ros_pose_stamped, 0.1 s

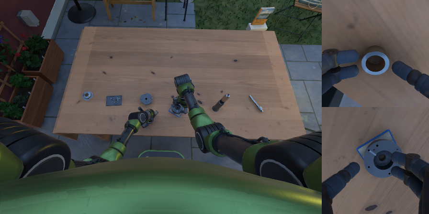R 454 -105 106, 1 15 -99, 82 57 9, 44, tips 0 -31 146, 12 30 146, -12 30 146. L 382 88 14, 0 0 -100, 71 -70 0, 42, tips 0 30 129, 12 -29 131, -12 -29 131. Base. Camera 89 2 1045, 36 1 -93, 3 -100 0
right_pose: {position: {x: 0.4535, y: -0.1052, z: 0.1055}, orientation: {x: -0.461, y: -0.884, z: -0.067, w: 0.031}}
right_gripper: {position: 0.0441}
right_thumb: {thumb_x: 0.0000, thumb_y: -0.0313, thumb_z: 0.1457}
right_index: {index_x: 0.0115, index_y: 0.0301, index_z: 0.1464}
right_middle: {middle_x: -0.0115, middle_y: 0.0298, middle_z: 0.1463}
left_pose: {position: {x: 0.3815, y: 0.0885, z: 0.0144}, orientation: {x: 0.922, y: 0.387, z: 0.002, w: 0.001}}
left_gripper: {position: 0.0418}
left_thumb: {thumb_x: 0.0000, thumb_y: 0.0301, thumb_z: 0.1294}
left_index: {index_x: 0.0115, index_y: -0.0290, index_z: 0.1305}
left_middle: {middle_x: -0.0115, middle_y: -0.0287, middle_z: 0.1308}
base: {forward: 0.0000, left: 0.0000, turn_left: 0.000}

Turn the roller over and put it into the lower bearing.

right_pose: {position: {x: 0.4534, y: -0.1053, z: 0.1055}, orientation: {x: -0.461, y: -0.884, z: -0.067, w: 0.031}}
right_gripper: {position: 0.0447}
right_thumb: {thumb_x: 0.0000, thumb_y: -0.0318, thumb_z: 0.1454}
right_index: {index_x: 0.0115, index_y: 0.0302, index_z: 0.1464}
right_middle: {middle_x: -0.0115, middle_y: 0.0299, middle_z: 0.1463}
left_pose: {position: {x: 0.3814, y: 0.0885, z: 0.0143}, orientation: {x: 0.922, y: 0.386, z: 0.002, w: 0.001}}
left_gripper: {position: 0.0328}
left_thumb: {thumb_x: 0.0000, thumb_y: 0.0251, thumb_z: 0.1294}
left_index: {index_x: 0.0115, index_y: -0.0240, index_z: 0.1305}
left_middle: {middle_x: -0.0115, middle_y: -0.0237, middle_z: 0.1308}
base: {forward: 0.0000, left: -0.0001, turn_left: 0.000}
